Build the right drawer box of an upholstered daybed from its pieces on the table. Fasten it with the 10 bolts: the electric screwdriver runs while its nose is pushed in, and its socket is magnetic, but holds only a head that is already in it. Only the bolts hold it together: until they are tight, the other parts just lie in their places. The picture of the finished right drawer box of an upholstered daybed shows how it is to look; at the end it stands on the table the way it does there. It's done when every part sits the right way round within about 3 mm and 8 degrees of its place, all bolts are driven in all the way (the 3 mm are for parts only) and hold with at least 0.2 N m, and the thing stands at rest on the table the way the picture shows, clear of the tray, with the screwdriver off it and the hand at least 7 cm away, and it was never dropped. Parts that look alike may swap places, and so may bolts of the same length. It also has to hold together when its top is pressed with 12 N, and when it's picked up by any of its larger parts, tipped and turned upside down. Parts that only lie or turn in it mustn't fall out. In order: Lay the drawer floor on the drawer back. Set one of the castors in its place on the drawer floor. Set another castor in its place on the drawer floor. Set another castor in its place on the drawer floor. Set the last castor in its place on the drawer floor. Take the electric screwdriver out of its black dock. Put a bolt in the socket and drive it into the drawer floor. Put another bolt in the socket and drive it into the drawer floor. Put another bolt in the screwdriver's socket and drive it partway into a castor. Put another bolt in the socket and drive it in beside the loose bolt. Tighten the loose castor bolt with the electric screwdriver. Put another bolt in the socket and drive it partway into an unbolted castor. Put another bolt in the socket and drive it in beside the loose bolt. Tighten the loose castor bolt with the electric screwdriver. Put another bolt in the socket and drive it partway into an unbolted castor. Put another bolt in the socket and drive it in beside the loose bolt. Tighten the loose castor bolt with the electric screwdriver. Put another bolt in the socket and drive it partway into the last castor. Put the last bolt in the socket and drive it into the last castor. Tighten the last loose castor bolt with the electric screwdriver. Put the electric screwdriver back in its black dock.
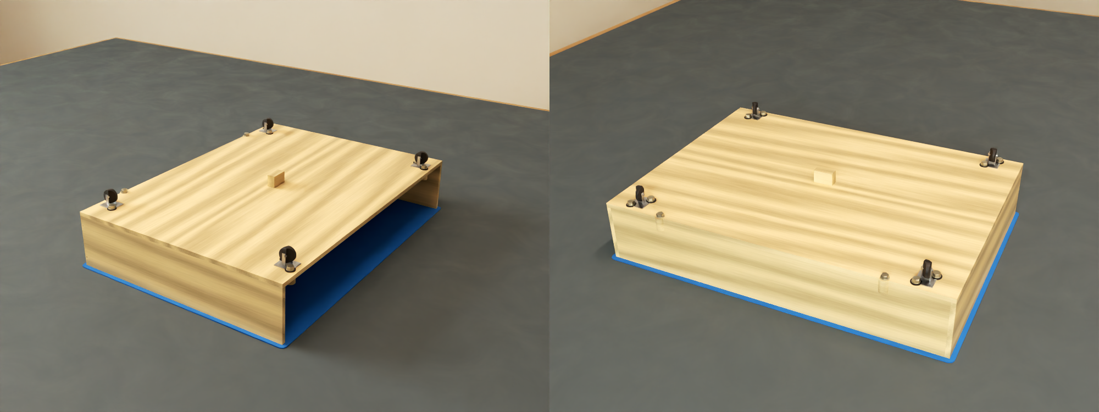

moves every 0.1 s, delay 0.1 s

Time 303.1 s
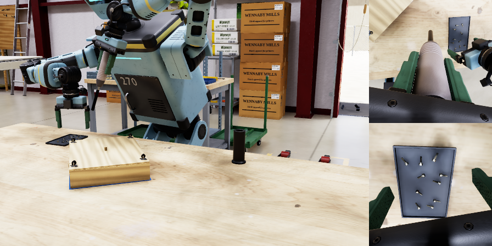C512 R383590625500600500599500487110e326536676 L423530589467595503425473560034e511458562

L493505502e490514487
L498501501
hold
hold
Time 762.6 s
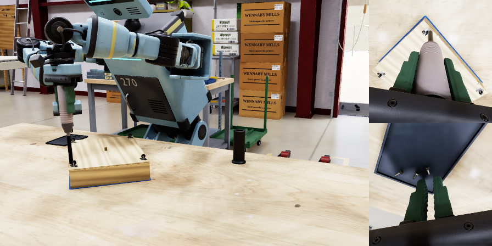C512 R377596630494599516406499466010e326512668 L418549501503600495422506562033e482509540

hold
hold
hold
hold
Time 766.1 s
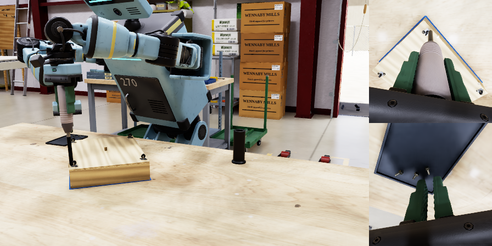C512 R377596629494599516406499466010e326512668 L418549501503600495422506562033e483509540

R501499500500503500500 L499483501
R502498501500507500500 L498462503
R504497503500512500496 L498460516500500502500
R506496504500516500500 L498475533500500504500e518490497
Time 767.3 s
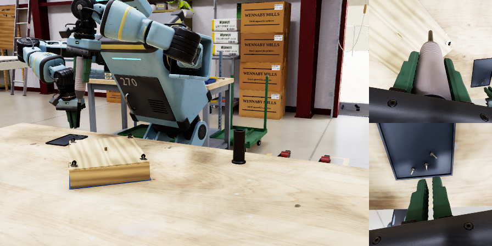C512 R382591632504599517404499527008e325511671 L418532544485599498422489562033e498505538

R503509501500511500500 L500497553502500506500
R500512501500505500500 L500496553502500506500e499495501
R499508500500502500500e500504499 L500494554502500507500
R500503500 L501494555502500507500
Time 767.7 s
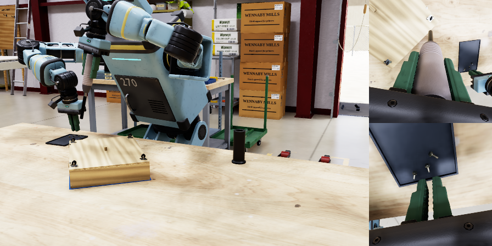C512 R383596633506598516408499540008e325514672 L418531567476597500424481562033e499504538

L501494552502500507500
L501498547502500506500
L499502533
L497507518501501502500
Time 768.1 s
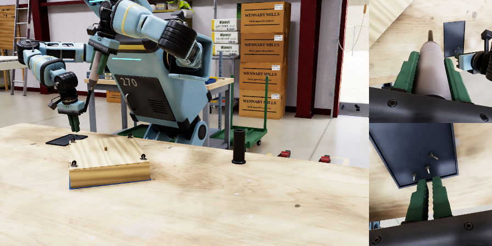C512 R383596632506599516408499540008e325514671 L419530589467594502426473561033e494501539

L497507507
hold
hold
hold
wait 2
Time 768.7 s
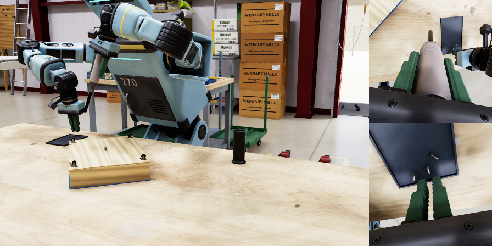C512 R383596632506599516408499540008e325514671 L418532591466594503427471562033e492501540

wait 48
R500502500
R500505499
R499508498
R499509499
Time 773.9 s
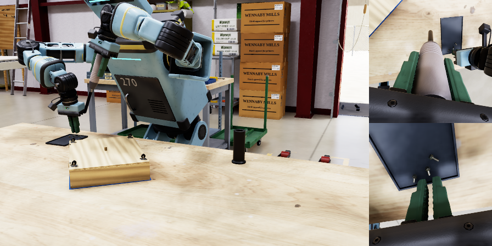C512 R383597632506599516408499540008e325514671 L418532591466594503427471562033e492501540

R499508499
R500507499
R500504500
hold
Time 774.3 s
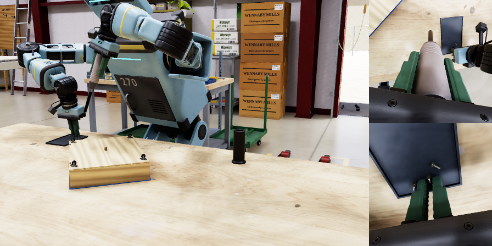C512 R383600632506599516408499540008e325517670 L418532591466594503427471562033e492501540

R500501501500500500492
hold
hold
hold
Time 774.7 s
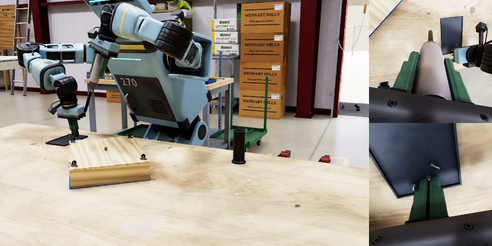C512 R383600632506599516408499540002e325517670 L418532591466594503427471562033e492501540

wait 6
R501499500
R501493500499499500500
R501484498497497500500
R502477493494494500500
R504476489490491500500e500484504
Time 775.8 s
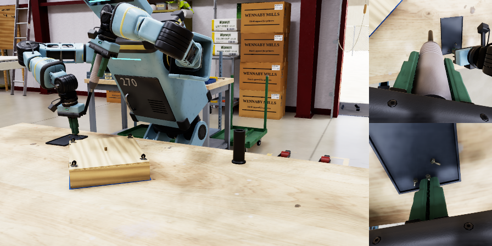C512 R383597631506599514408500538002e325515671 L418532591466594503427471562033e492501540

R506482485488489500500
R507489484487488501500
R507493484486488501500
R507494484486488500500
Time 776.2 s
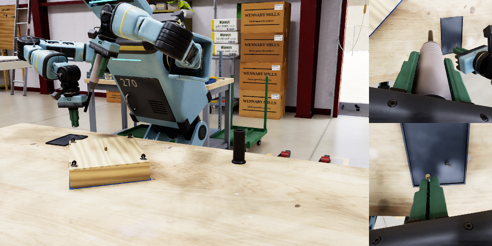C512 R385589625504600498403504523002e325510672 L418532591466594503427471562033e492502540

R508494484486487500500
R508494484486487501500
R507494483486488501500
R507494484486488500500
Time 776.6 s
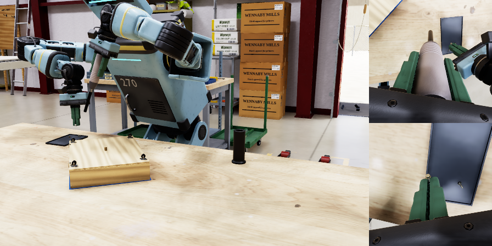C512 R389586618505597477400506502002e325510673 L418532591466594503427471562033e492502540

R508494485486488500500
R508494485486488500500
R509494485486487501500
R509494486486487501500
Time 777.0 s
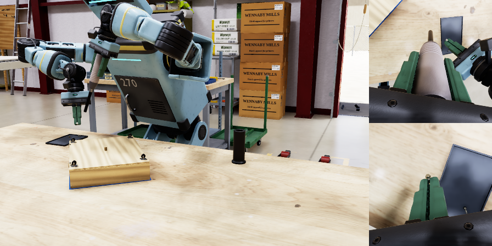C512 R392583611511590459402504482002e324512675 L418532591466594503427471562033e492502540

R509494486486488500500
R508494486486488500500
R508493486486487500500
R509493487486487500500
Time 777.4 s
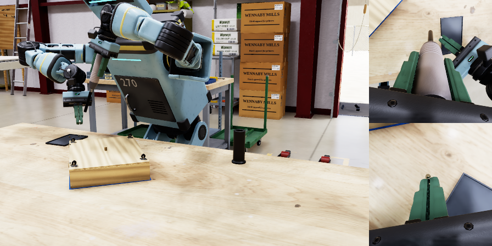C512 R396580605520580443407497463002e323516677 L418532591466594503427471562033e492502540

R509493487486488501500
R509492486486488501500
R509492486486488500500
R508492487487488500500
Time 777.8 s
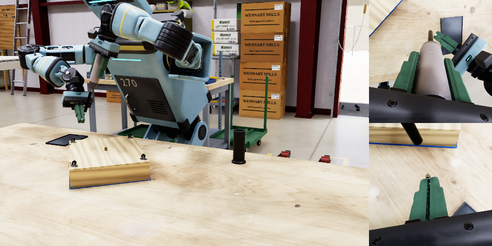C512 R400577599531567432416486448002e323520679 L418532591466594503427471562033e492502540

R507494490489490500500
R505497494493494500500
R502499497497497500500
R501499499499499500500
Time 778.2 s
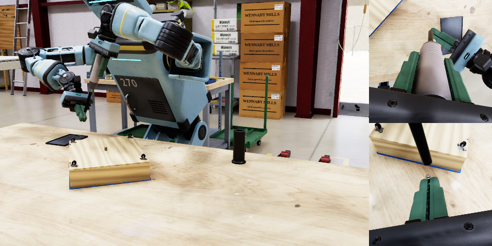C512 R403575594541556428424477439002e322523680 L418532591466594503427471562033e492502540

hold
hold
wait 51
R500499500
R500495498
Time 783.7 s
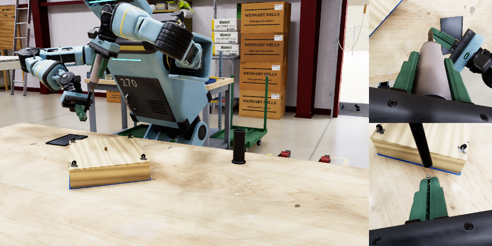C512 R404574594541555428425476439002e322523680 L418532591466594503427471562033e492502540

R501492497
R502491498
R502492499
R501494499
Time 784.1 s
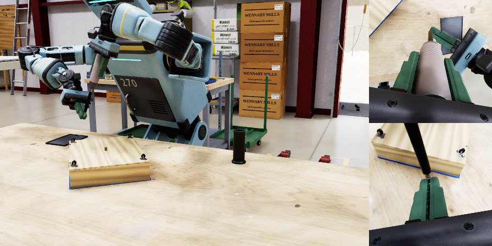C512 R404571593541555428425476439002e323520679 L418532591466594503427471562033e492502540

R501496500 L500499500499502500500
R501498500 L500499500496509501500
R501498500 L501500500494515501500
L501501500494517501500
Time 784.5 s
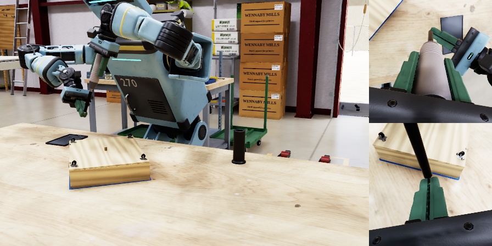C512 R404570593541556428425476439002e323519679 L418532591466594503431473567033e492502540

L501501500494518501500
L500501500494518501500
L500501500494517500500e500500500
L500501500494517500500
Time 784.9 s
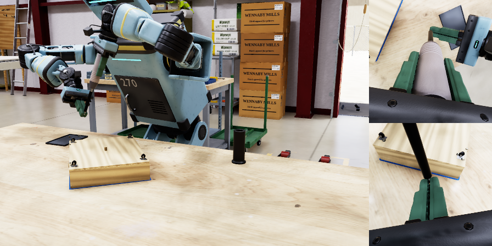C512 R404570593541556428425476439002e323519678 L418532591465593503452479585033e492503539

L500500500493517501500
L500500500493517501500
R500498500 L500501500494517501500
R500499500 L499500500494517501500
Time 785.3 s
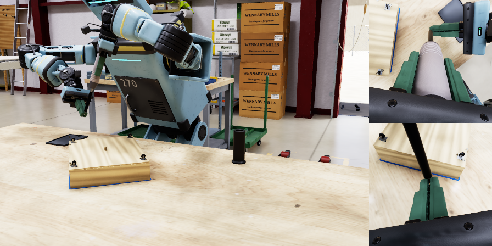C512 R405570593541555428425476439002e323519678 L418532591465594503477488597033e491504539

L499499500494517501500
L500499500494518501500
L500499500496512501500
L500499500501498500500
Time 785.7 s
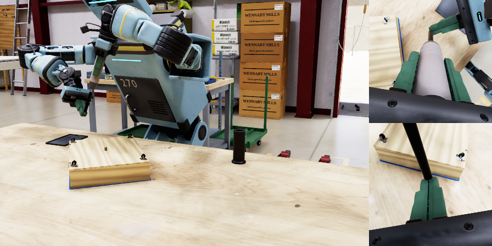C512 R404569593542555428425476439001e323519679 L418532591465594503503498600033e491505539

R500500500 L500499500506487500500
L500499500507483500500
L500499501506485500500e502495500
R500501500 L500499501503492500500
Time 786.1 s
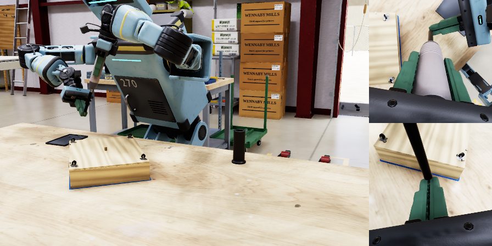C512 R404569593542555428425476439002e323518679 L418532591465594504490493599033e491505539

R501502500
R500503500
hold
L500498500
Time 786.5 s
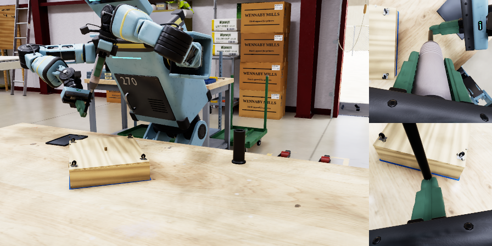C512 R404570593541555428425476439000e323519679 L418532591465594503483490598033e491504539

hold
hold
hold
R500502501
R499504501
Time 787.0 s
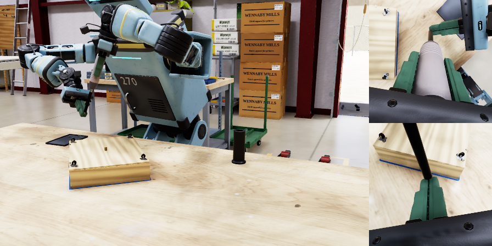C512 R404570593541555428425476439000e323518679 L418532591465594503483490598033e491504539

R497506501
R497507501
R498508500
R498508500
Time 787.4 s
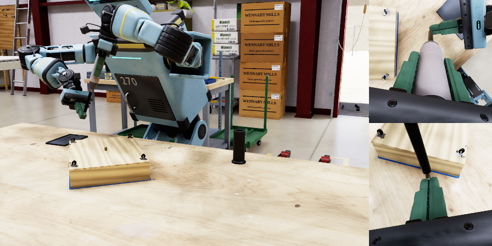C512 R404572593542555428425476439001e323520680 L418532591465593504484490598033e491504539

R499505500
R499502500
hold
hold
hold
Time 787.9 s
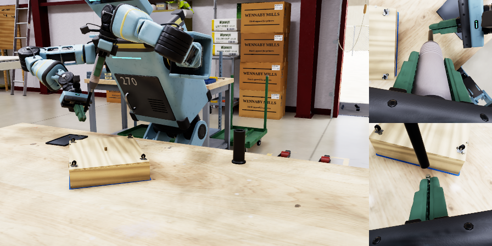C512 R403574593541555428425476439001e323522680 L418532591465593504484490598033e492504539

hold
R500500501501501500500
R498502504504504500500
R495504508508507500500
R493506511511510500500
R492507514513512500500
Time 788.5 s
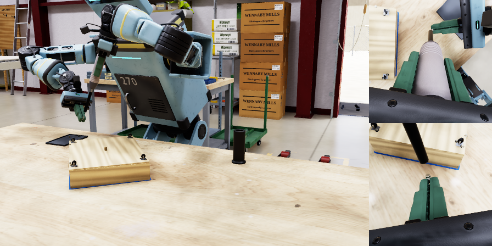C512 R402575595537560429421480442001e323520680 L418532591465594504484490598033e491504539

R492507515514512499500
R492507515514512499500
R492507515514512500500
R492507515514512500500
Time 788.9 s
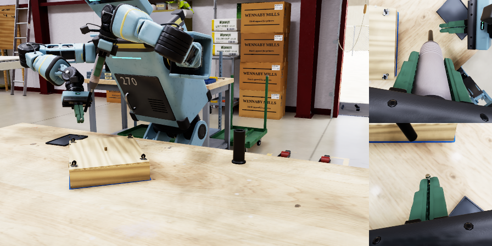C512 R398578601526573437411492454001e323517679 L418532591465594504484490598033e491504539

R492507515513513500500
R492507515513513500500
R493507515514512499500
R493507516514512499500
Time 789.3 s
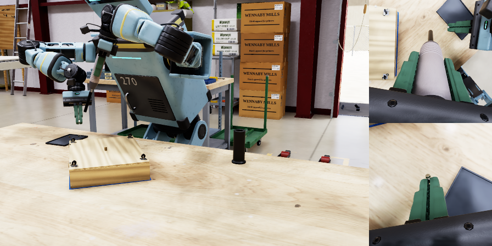C512 R395581608515585449404500472001e323514676 L418532591465594504484490598033e491504539

R492506516514512500500
R492506516514512500500
R493506516514512499500
R493506516513512499500
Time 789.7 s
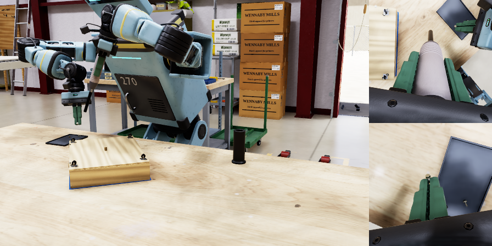C512 R391584615508594466401505491001e324511674 L418532591465594504484490598033e491504539

R493506516513512500500
R493506516514513500500
R493505516514513499500
R493505516514512499500
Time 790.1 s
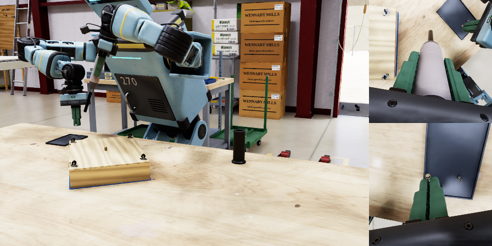C512 R388587622504599485401506511001e325511673 L418532591465594504484490598033e491504539

R493505516514512500500
R494507516514512500500
R495510516513511499500
R496513514511510499500
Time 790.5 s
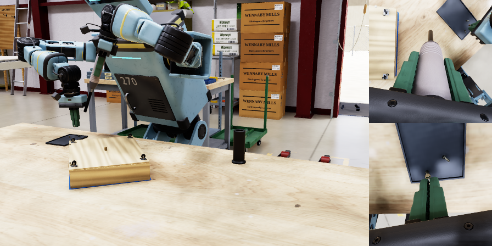C512 R385590629505600506405503531001e325511673 L418532591465594504484490598033e491504539

R497515508506506500500
R498514502502502500500e501505496
R499511499
R499508498
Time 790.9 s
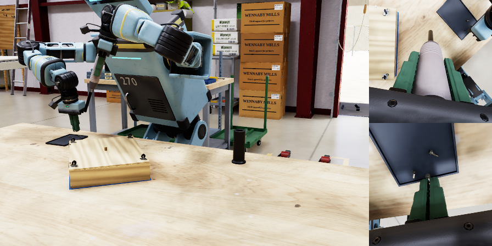C512 R383596633507599516408500540001e325515672 L418532591465593504484490598033e491504539

R499508497
R499508498
hold
R500501500
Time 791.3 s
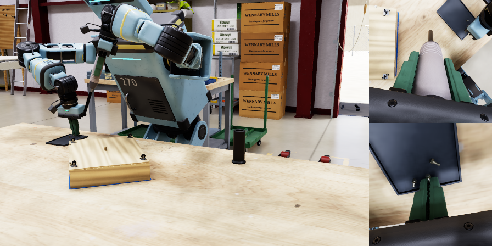C512 R383600632507599516408500540001e325517671 L418532591465593504483490598033e491505539

R500500500
hold
R500500500500500500514
R500500500500500500508
hold
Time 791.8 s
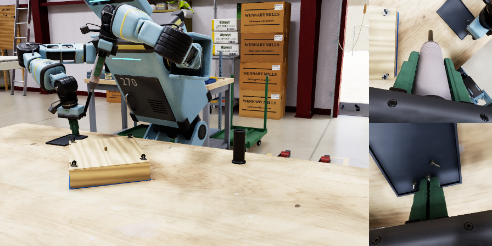C512 R383600632507599515408500540002e325517671 L418532591465594504484490598033e491505539

hold
R500498500
R501494502
R501491503
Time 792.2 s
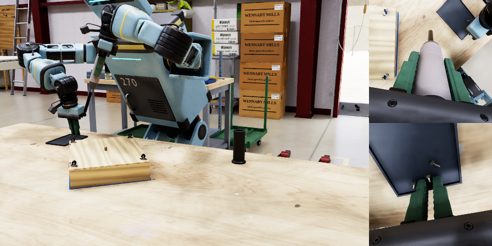C512 R383600632507599516408500540009e325517671 L418532591465594504484490598033e491505539

R501489503
R501491503
R501495502
hold
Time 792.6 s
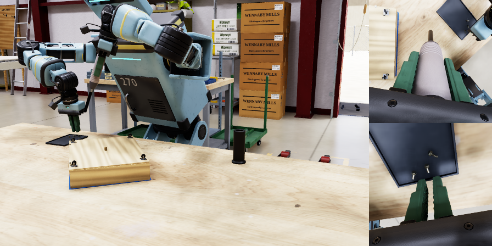C512 R383596633507599515408500540009e324514672 L418532591465593504484490598033e491505539

hold
hold
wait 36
R499500500500498500503 L500499500500498500500
R498499499500495500503 L500498500502495500500
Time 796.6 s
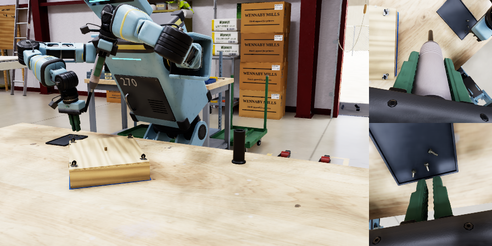C512 R384595633507599516408500540009e324514672 L418532591465594504484490598033e491505539

R497498498499491500503 L501498501503492500500
R495497498498486500495 L501497500504489500500
R494496498498483500500e501493500 L501497500505486499500
R494496497498483500500 L501496501506485499500
